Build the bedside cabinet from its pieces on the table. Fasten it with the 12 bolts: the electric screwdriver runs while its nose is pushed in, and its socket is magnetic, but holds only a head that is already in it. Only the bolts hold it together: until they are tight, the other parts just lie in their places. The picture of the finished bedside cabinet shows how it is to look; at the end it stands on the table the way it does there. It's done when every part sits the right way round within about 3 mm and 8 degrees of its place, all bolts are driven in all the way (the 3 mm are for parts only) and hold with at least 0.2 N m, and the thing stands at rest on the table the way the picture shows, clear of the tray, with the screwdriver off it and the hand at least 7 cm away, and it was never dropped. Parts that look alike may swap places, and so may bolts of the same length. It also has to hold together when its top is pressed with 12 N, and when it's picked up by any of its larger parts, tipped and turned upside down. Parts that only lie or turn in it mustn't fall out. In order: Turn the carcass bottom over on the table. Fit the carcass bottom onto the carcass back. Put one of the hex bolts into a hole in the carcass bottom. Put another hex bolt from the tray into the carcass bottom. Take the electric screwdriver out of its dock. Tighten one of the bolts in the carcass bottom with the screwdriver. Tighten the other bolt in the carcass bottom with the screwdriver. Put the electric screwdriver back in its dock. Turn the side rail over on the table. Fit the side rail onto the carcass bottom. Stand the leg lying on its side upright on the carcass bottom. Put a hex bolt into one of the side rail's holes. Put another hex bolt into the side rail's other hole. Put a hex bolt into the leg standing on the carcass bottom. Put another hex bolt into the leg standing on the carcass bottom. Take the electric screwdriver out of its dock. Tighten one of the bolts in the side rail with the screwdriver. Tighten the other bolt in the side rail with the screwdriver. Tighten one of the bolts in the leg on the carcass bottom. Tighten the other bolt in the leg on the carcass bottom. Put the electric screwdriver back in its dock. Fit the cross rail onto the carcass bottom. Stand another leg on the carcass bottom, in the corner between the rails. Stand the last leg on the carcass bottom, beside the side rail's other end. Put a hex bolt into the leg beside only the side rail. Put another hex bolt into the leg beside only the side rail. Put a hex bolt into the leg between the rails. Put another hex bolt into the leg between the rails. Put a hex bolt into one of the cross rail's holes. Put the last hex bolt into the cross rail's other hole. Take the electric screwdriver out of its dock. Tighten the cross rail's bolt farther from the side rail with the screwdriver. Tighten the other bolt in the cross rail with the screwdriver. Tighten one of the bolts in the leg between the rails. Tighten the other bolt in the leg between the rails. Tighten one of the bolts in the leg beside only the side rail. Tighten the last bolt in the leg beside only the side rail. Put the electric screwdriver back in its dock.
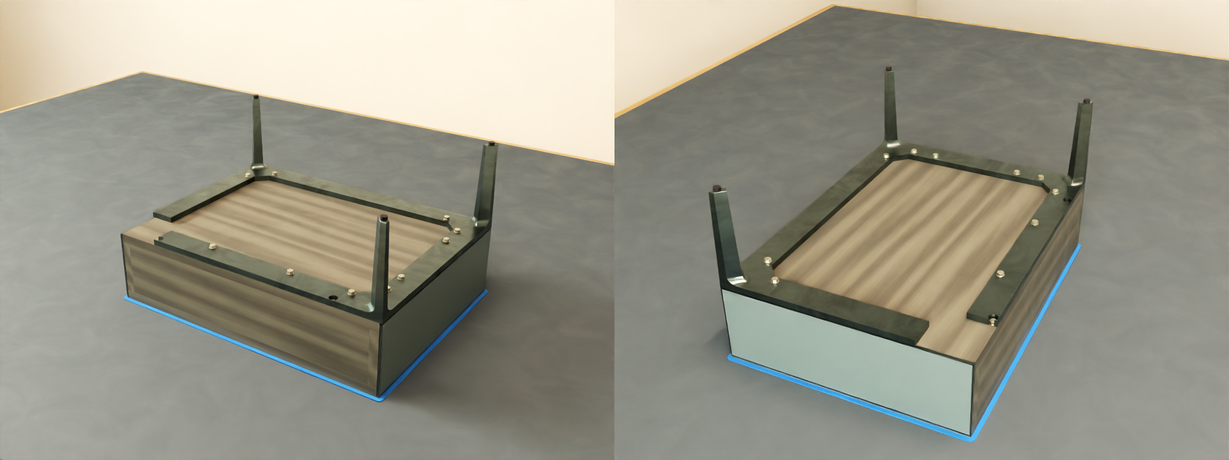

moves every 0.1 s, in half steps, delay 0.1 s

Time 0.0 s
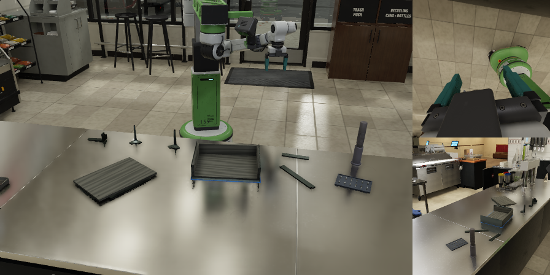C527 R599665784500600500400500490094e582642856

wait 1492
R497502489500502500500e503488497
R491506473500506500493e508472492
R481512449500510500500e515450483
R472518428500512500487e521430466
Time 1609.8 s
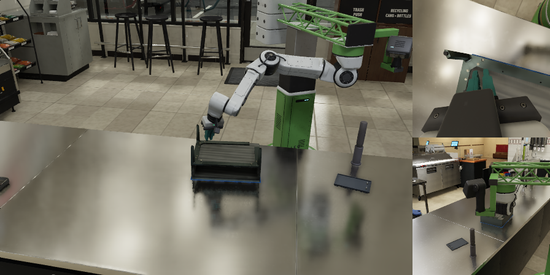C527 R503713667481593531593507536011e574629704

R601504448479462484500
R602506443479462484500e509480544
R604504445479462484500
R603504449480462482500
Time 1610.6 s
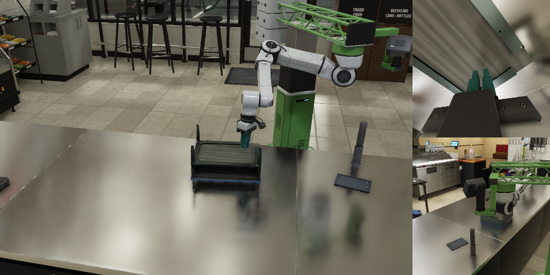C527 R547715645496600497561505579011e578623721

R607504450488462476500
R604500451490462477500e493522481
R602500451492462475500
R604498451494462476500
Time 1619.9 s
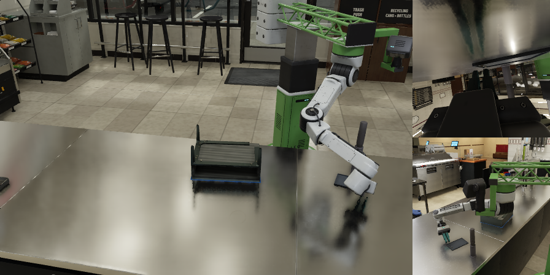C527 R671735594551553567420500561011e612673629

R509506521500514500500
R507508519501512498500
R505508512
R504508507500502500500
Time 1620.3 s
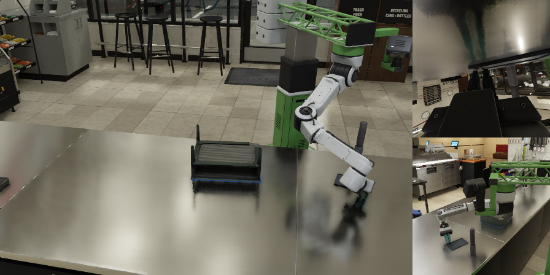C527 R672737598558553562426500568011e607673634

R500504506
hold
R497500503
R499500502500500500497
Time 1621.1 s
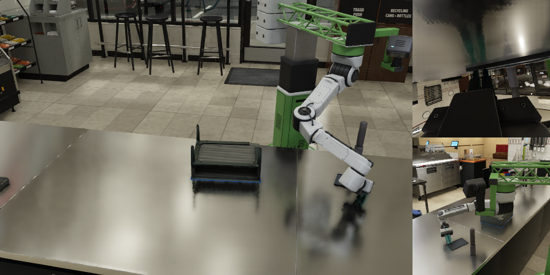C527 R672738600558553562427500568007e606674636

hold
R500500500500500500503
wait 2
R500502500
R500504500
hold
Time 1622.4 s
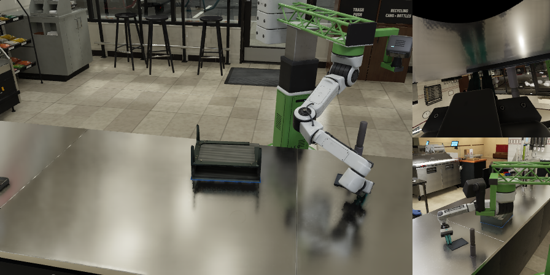C527 R672738599558553562426500568007e606675635

hold
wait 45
R498498499
R496482501499502502500
R489464503497506503500
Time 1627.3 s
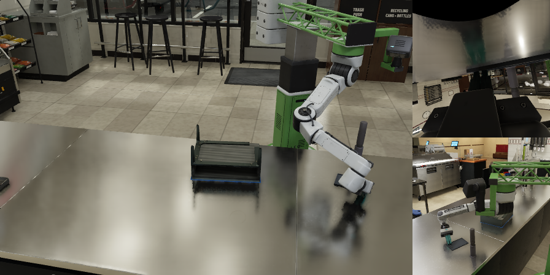C527 R672738599558553562427500568006e606675635

R465458513494516507500
R440458523492526512500e422450568
R424456529491534518500
R419454532488536520500
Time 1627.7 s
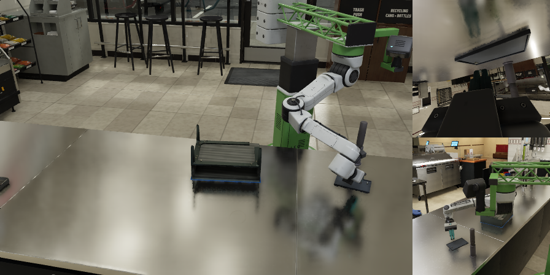C527 R663729603562560551437498578006e595667644

R417454532488536520500
R415454531488538520500
R413458532488538520500e453432614
R410462534488538520500
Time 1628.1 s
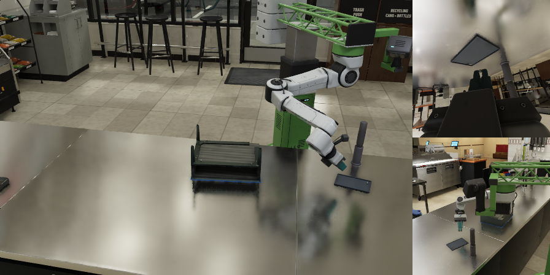C527 R644719610562574526462499593006e579653668

R409468531490538520500
R406472533494538523500
R404476534496538524500e495434596
R401484538498540524500
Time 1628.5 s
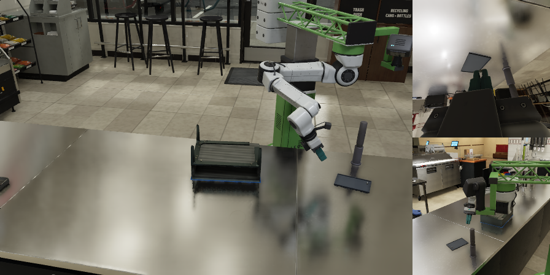C527 R624712617554584504491501600006e573640692

R400490541500542525500
R399492543501542527500
R399496545503542528500
R397500545505542526500e521448551
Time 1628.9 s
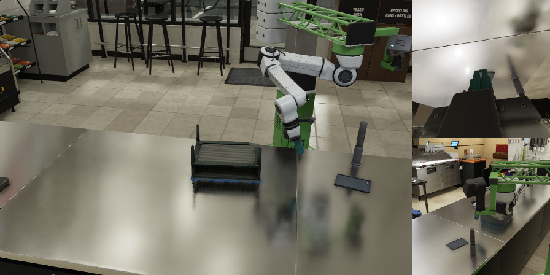C527 R602710626535593490522502598006e575627711

R395498544508542525500
R395496544510542523500
R392494546512542524500e511482528
R392496548514544525500e506498524
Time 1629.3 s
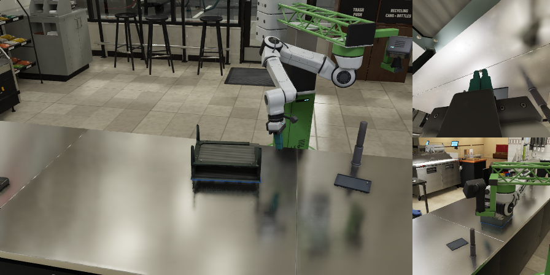C527 R579710635514598488551503586006e579618720

R392496546517544523500
R391498545517542521500
R394502548520542518500
R397504551521542516500
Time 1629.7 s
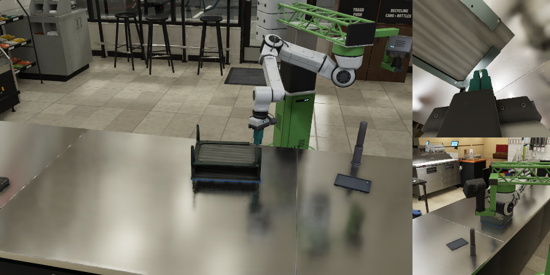C527 R555709646496600499576504565006e580616723

R399508552523542516500e493498465
R399510552525542515500
R401506552525542513500
R404504551524542511500
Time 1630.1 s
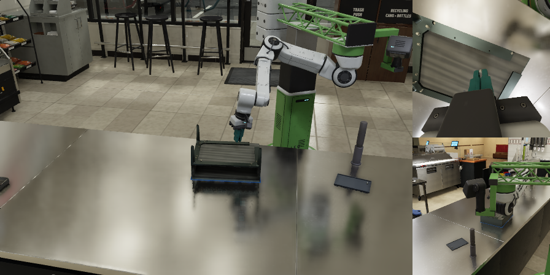C527 R533711657488598518592504539006e578616716

R409504546524540511500
R421508539523534508500e486534438
R450516526515522506500
R478526513507510504500
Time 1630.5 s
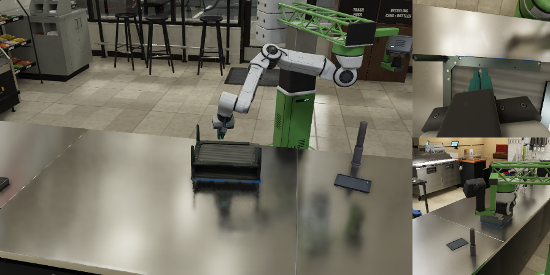C527 R514712667490592537599506513006e575623704

R496528507
R501518504
hold
R502504501
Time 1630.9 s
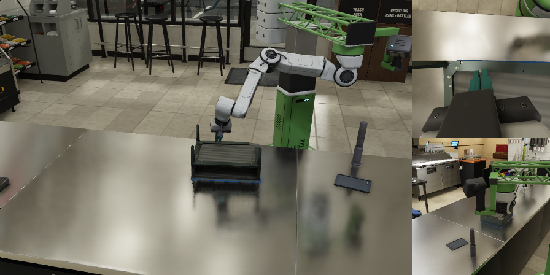C527 R513716668489591539599507510006e574627702

R501502498500502500500
hold
hold
hold
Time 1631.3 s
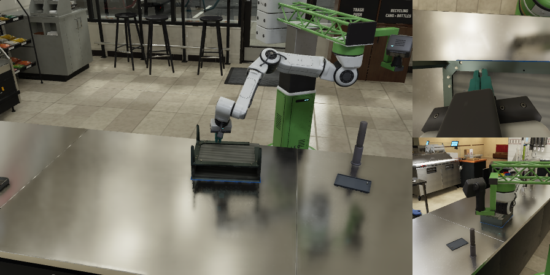C527 R513717668490591539599507509006e574628702

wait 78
R501504502
R501508502
R501508502
R500504500
R500502500
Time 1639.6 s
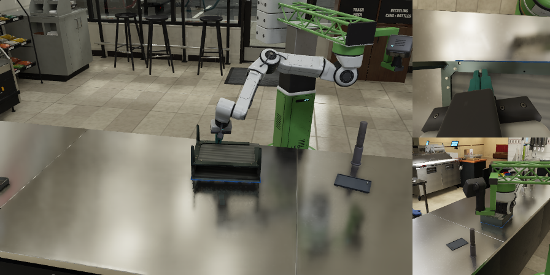C527 R513718669490591539599507509006e574629702

R500502500
R500504500
hold
hold
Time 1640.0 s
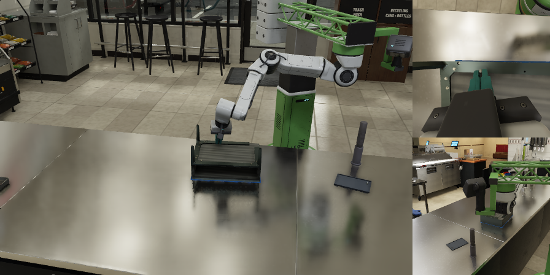C527 R514719669490591539599507509006e574629702

R500500500
hold
hold
hold
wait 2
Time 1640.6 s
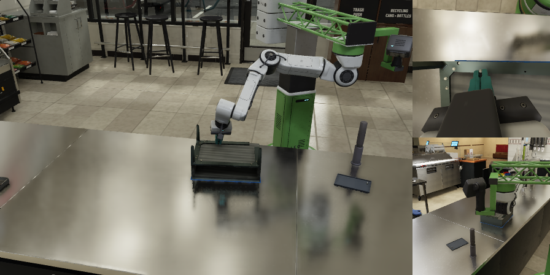C527 R513719668490591539599507509006e574629702

hold
hold
hold
hold
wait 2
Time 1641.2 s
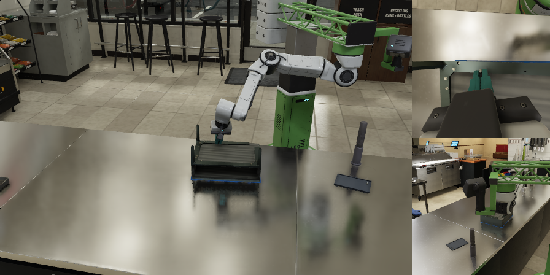C527 R513719668490591539599507509006e574629702

hold
hold
hold
hold
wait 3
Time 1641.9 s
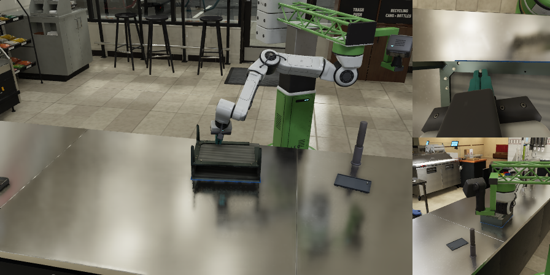C527 R513719668490591539599507509006e574629702

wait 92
R500500500500500500515
R500500500500500500506
hold
hold
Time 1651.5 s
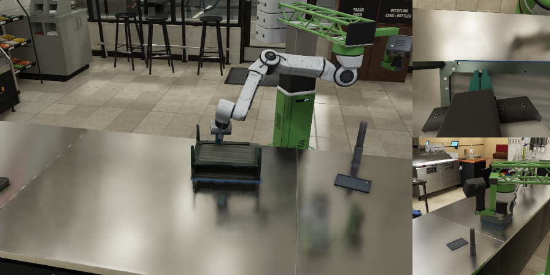C527 R513719668490591539599507509009e574629702

R502490501
R504472499
R519464493497492497500
R545474479489480493500e511458530
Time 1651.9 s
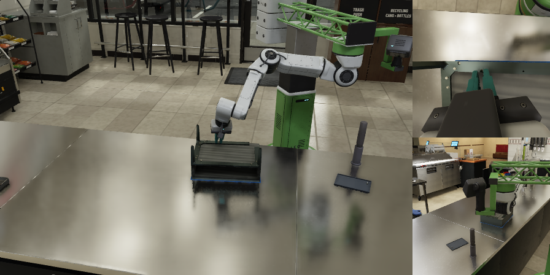C527 R514717668489591539599507509012e574628703

R570488465484470491500
R589500455480462490500
R596506451476458487500
R598510450477456486500e513486545
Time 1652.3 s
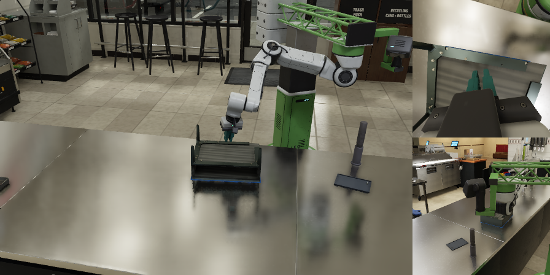C527 R528714661488596526595504530012e577619711

R599512448477454486500
R601512447477454486500
R603508449477456484500
R605506449478456482500e503512521
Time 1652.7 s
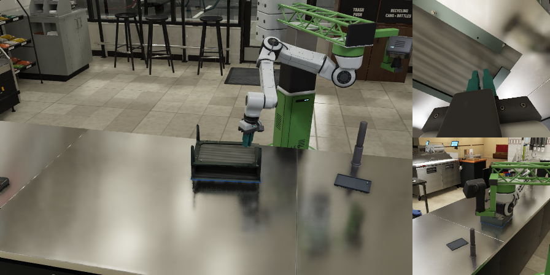C527 R549716650492599506581503559012e579618720

R604502453480456480500
R605498456483454479500
R607494456485454477500
R607496458488456476500e490524485
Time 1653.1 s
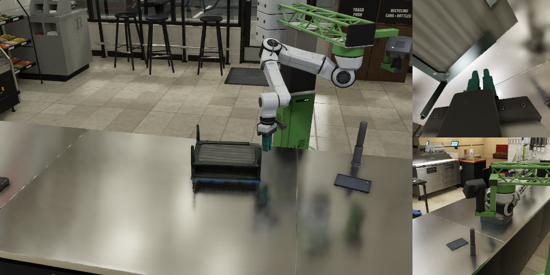C527 R572716640506599492557504582012e579621723

R605496456490456475500
R604496453493454473500
R603494455495454472500
R605496462497456472500
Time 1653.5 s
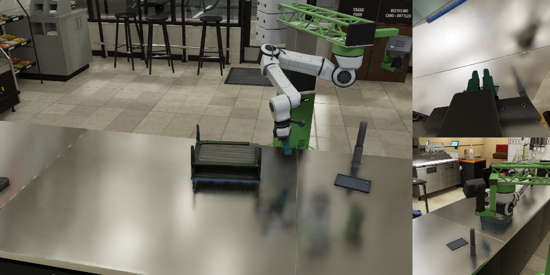C527 R595715631527596490527502596012e576628717

R607496465499456473500e488538430
R606496460501456473500
R604498460503456474500
R605502464505456474500
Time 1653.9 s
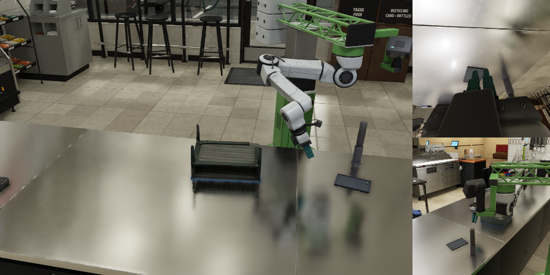C527 R618714622547588502494501600012e573637702

R604510468509456475500
R601518469511456476500e522550380
R600524469512458478500
R595530470513458481500
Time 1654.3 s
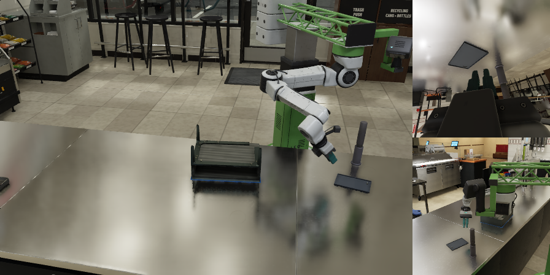C527 R641716615559577525461500592012e576648677

R591532469513458481500
R592534467515460481500
R588534466515460481500
R584534467515462483500
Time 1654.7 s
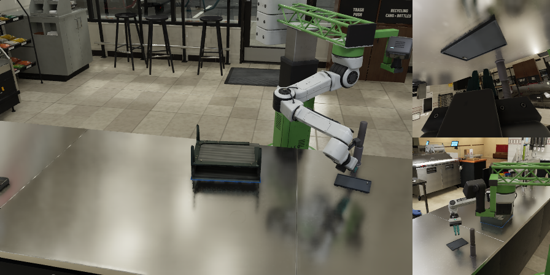C527 R661723608557564551434498575012e589661650

R564534476512470487500e588538418
R537536485506482493500
R514532493501492496500
R504524499
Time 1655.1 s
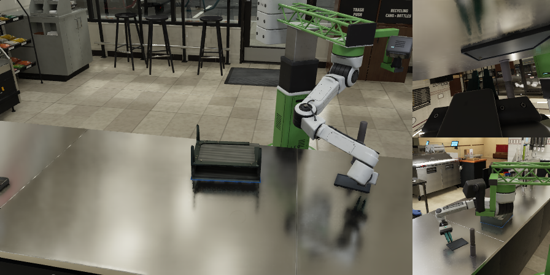C527 R675731603549553569419500558012e607670633

R500514500
hold
hold
hold
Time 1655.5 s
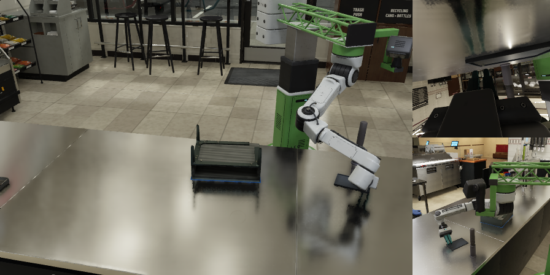C527 R675735602549553569418501557012e609673632

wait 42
R499500502
R503500511502506501500
R509502521502514501500
R510506523500518500500
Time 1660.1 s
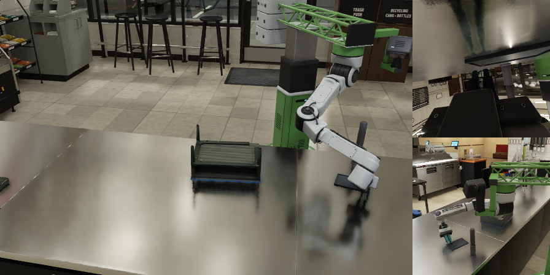C527 R676735603550553569419500559012e607673633

R507508520500514500500
R505510514500508500500
R502510509500504500500
R500508506
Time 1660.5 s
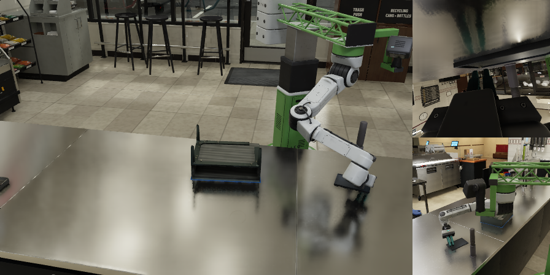C527 R677736608556553563425500567012e602674639

R497504505
hold
hold
R500500500500500500496
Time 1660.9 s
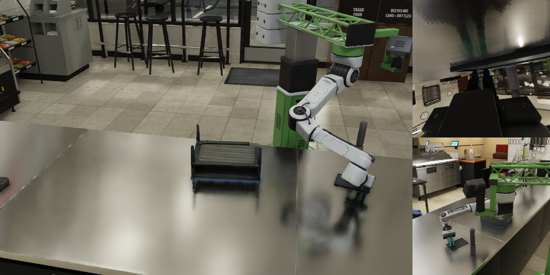C527 R677738609557553563426500567012e602675640

hold
R500498500
R500498500500500500505
hold
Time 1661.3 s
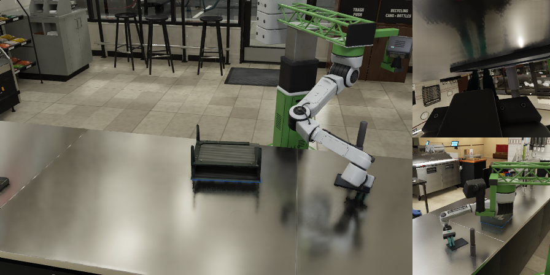C527 R677738609557553563426500567012e602675640

hold
R500500500500500500503
hold
hold
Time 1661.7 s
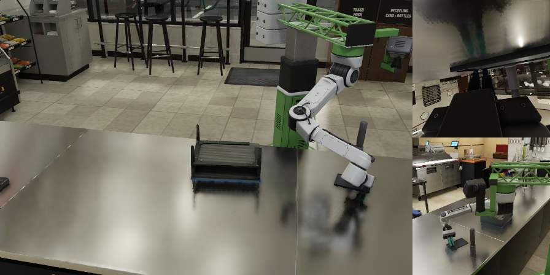C527 R677738609557553563426500567009e602675640

R499500502
R499502502
R498504499
hold
hold
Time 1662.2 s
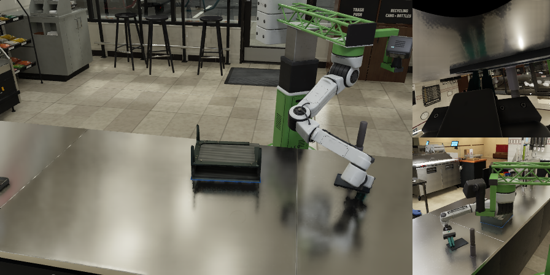C527 R677738609557553563426500567009e602676640

R500500500500500500491
hold
hold
hold
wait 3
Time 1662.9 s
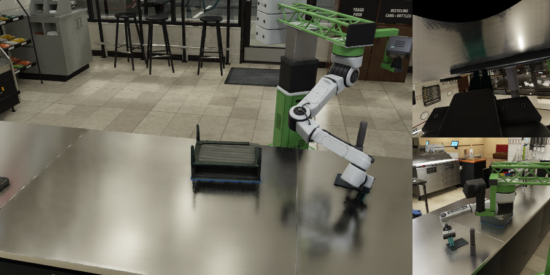C527 R677738609557553563426500567006e602676640

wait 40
R500498500
R500488500
R502474499498498499500
R496470499494484500500e503470482
R490476499487466503500
